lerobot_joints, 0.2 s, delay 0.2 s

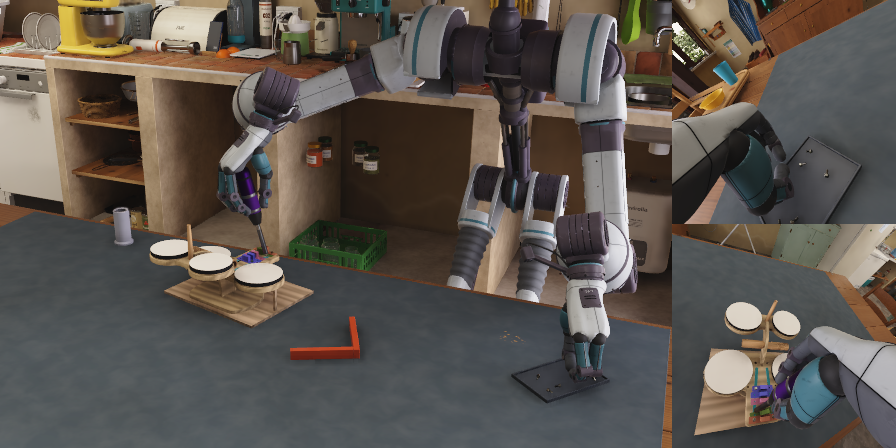R joints 63 62 -25 121 49 -104 75, 643 -400 957, -11 16 -98, 74 -64 -19, 24, tips 21 35 153, 33 78 154, 9 82 154. L joints 46 13 0 108 -3 -90 28, 753 330 789, 4 -2 -100, -88 -47 -3, 0, tips 24 -45 133, 27 -72 135, 8 -54 93. Torso joints 419. Base. Camera 2017 472 1547, -84 -41 -37, -44 90 0
{"right_j1.pos": 62.6, "right_j2.pos": 61.8, "right_j3.pos": -24.6, "right_j4.pos": 120.6, "right_j5.pos": 48.8, "right_j6.pos": -104.5, "right_j7.pos": 75.3, "right_grip.pos": 20, "right_thumb_x.pos": 21.1, "right_thumb_y.pos": 35.4, "right_thumb_z.pos": 153.1, "right_index_x.pos": 33.1, "right_index_y.pos": 77.8, "right_index_z.pos": 154.2, "right_middle_x.pos": 8.7, "right_middle_y.pos": 82.4, "right_middle_z.pos": 154.0, "left_j1.pos": 45.9, "left_j2.pos": 13.0, "left_j3.pos": 0.1, "left_j4.pos": 107.7, "left_j5.pos": -3.4, "left_j6.pos": -89.8, "left_j7.pos": 28.0, "left_grip.pos": 0, "left_thumb_x.pos": 24.1, "left_thumb_y.pos": -44.9, "left_thumb_z.pos": 133.5, "left_index_x.pos": 27.0, "left_index_y.pos": -71.6, "left_index_z.pos": 135.2, "left_middle_x.pos": 8.4, "left_middle_y.pos": -54.3, "left_middle_z.pos": 92.7, "t1.pos": 419.1, "forward.pos": 0.0, "left.pos": 0.0, "turn_left.pos": 0.0}

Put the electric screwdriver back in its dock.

{"right_j1.pos": 60.1, "right_j2.pos": 63.9, "right_j3.pos": -23.0, "right_j4.pos": 121.3, "right_j5.pos": 50.8, "right_j6.pos": -98.5, "right_j7.pos": 69.9, "right_grip.pos": 8, "right_thumb_x.pos": 22.2, "right_thumb_y.pos": 56.3, "right_thumb_z.pos": 147.1, "right_index_x.pos": 32.4, "right_index_y.pos": 70.7, "right_index_z.pos": 152.1, "right_middle_x.pos": 9.1, "right_middle_y.pos": 69.3, "right_middle_z.pos": 148.9, "left_j1.pos": 45.9, "left_j2.pos": 13.0, "left_j3.pos": 0.1, "left_j4.pos": 107.8, "left_j5.pos": -3.4, "left_j6.pos": -89.8, "left_j7.pos": 28.0, "left_grip.pos": 0, "left_thumb_x.pos": 24.2, "left_thumb_y.pos": -45.3, "left_thumb_z.pos": 133.1, "left_index_x.pos": 27.0, "left_index_y.pos": -71.0, "left_index_z.pos": 135.5, "left_middle_x.pos": 8.9, "left_middle_y.pos": -54.9, "left_middle_z.pos": 92.9, "t1.pos": 419.2, "forward.pos": -0.2, "left.pos": 0.0, "turn_left.pos": 0.0}
